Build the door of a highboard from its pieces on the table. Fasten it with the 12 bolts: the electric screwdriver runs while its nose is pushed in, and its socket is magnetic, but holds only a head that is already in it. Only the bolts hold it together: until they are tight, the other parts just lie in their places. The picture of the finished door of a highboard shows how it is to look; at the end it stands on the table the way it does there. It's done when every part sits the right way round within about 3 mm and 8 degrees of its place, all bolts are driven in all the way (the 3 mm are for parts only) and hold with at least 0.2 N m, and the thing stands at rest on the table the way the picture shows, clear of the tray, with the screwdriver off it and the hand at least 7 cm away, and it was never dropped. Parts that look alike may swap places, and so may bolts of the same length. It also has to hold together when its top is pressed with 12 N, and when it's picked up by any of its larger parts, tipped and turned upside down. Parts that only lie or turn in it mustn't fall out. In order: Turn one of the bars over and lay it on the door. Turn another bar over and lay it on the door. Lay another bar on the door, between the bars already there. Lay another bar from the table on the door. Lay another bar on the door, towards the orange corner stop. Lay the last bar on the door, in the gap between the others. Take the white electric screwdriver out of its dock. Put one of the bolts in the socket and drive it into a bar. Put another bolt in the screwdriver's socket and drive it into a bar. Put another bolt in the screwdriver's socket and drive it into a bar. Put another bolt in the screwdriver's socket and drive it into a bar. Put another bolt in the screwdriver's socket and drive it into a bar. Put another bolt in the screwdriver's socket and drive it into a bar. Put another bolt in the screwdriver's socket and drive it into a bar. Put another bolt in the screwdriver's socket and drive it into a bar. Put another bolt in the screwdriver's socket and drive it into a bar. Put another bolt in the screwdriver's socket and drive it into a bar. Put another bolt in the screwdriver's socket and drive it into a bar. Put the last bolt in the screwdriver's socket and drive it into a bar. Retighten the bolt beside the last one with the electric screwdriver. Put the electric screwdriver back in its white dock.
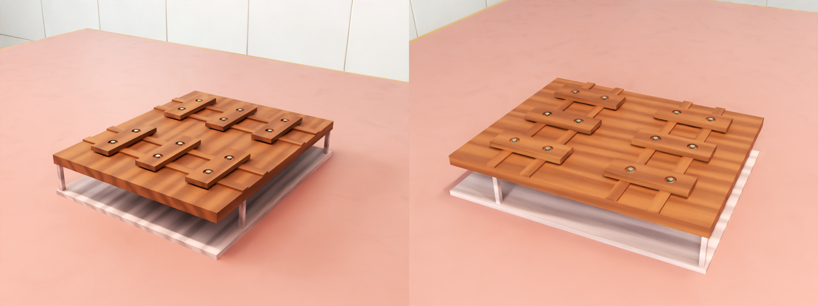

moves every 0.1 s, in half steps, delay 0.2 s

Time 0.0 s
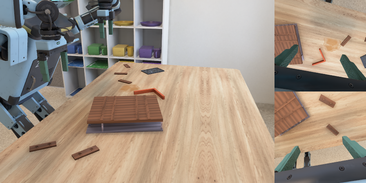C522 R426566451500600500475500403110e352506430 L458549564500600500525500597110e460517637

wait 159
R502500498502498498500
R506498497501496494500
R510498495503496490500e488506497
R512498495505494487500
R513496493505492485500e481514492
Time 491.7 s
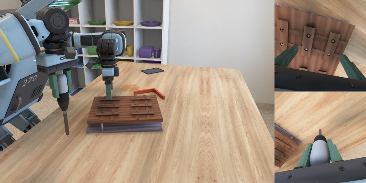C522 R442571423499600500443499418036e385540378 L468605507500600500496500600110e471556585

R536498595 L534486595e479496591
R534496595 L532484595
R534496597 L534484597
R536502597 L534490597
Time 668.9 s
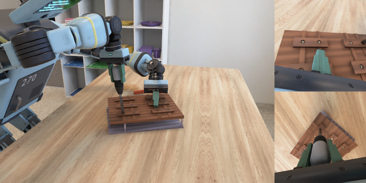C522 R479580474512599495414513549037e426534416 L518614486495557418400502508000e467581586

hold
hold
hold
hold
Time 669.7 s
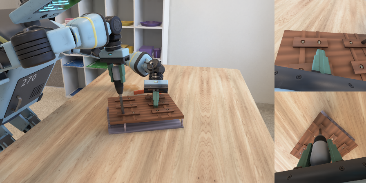C522 R479580474512599495414512549037e426534416 L518614486495557418400502508000e467581586

hold
hold
hold
hold
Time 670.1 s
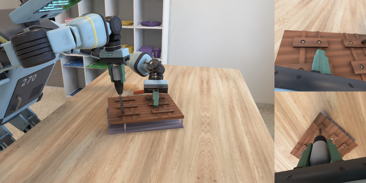C522 R479580474512599495414513549037e426534416 L518614486495557418400502508000e467581586

hold
hold
hold
hold
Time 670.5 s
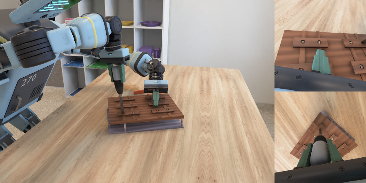C522 R479580474512599495414512549037e426534416 L518614486495557418400502508000e467581586

hold
hold
hold
hold
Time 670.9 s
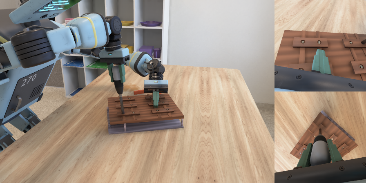C522 R479580474512599495414513549037e426534416 L518614486495557418400502508000e467581586

hold
hold
L496544504
R504502500500500500490 L496548504
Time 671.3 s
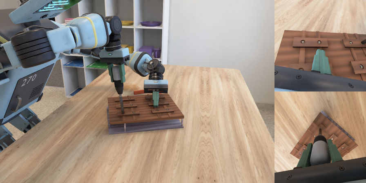C522 R479580474512599495414513549037e426534416 L518614486495557418400502508000e467581586

R504504500500500500490 L496552504
R504504500500500500490 L498556504
R504504500500500500490 L498560504
L496562504
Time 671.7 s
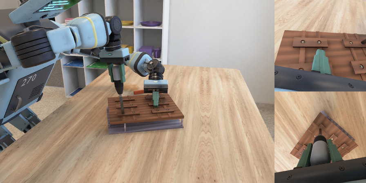C522 R479580474512599495414513549037e426534416 L518614486495556418400502507000e467582586

hold
L496564504
hold
hold
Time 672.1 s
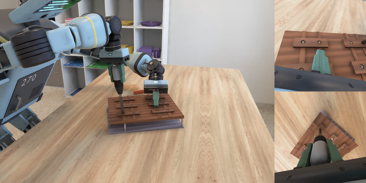C522 R479580474512599495414513549037e426534416 L518614486495556417400502507000e467582586

hold
hold
hold
hold
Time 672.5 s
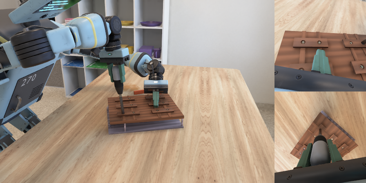C522 R479580474512599495414513549037e426534416 L518614486495555417400502507000e467582586

R506502499
R506502497500500502500
R508502497
R510500497500500504500
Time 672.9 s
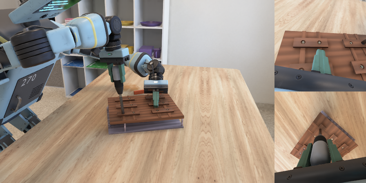C522 R479580474512599495414513549037e426534416 L518614486495555417400502507000e467582586

R510500497502500504500
R510498495
R512496495503502506500
R512496495
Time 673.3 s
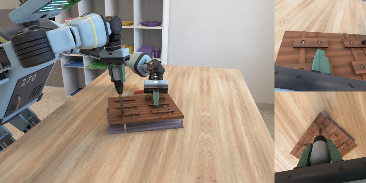C522 R479580474511599495413512548037e426534416 L518614486495555417400503507000e467582586

R512496495503500506500
hold
hold
hold
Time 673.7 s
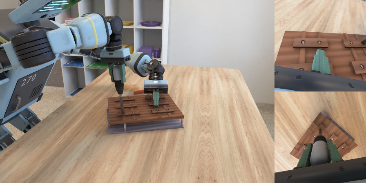C522 R479580473510599496413511548037e426535416 L518614486495555417400503507000e467582586

hold
hold
hold
R512496497
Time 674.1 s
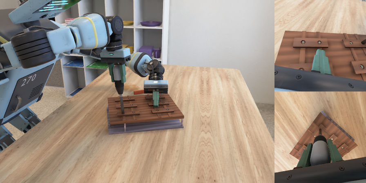C522 R479580473510599496413511548037e426535416 L518614486495555417400503507000e467582586

hold
R514496495500502502500
hold
hold
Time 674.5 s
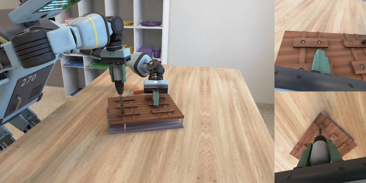C522 R480580473510599496413510548037e426535417 L518614486495555417400503507000e467582586

R516496494
R516496494502500500500
hold
hold
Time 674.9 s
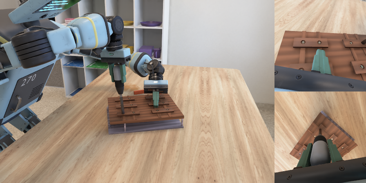C522 R480580473509599496413510548037e426535417 L518614486495555417400503507000e467582586

R516496494
hold
hold
hold
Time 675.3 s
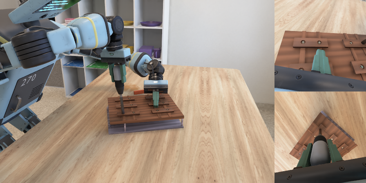C522 R480580473509599496413510548037e426535417 L518614486495555417400503507000e467582586

R517494492
hold
R519494492502502500500
hold
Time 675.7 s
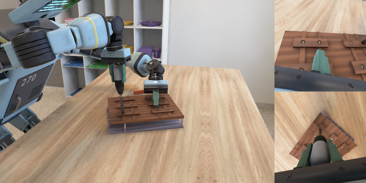C522 R480580473509600496413510548037e426535416 L518614486495555417400503507000e467582586

R519494492
R521494492502502500500
hold
R521494492
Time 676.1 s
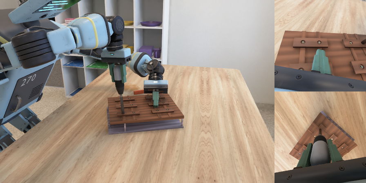C522 R480580473509600497413509548037e427535417 L518614486495555417400503507000e467582586

hold
hold
hold
hold
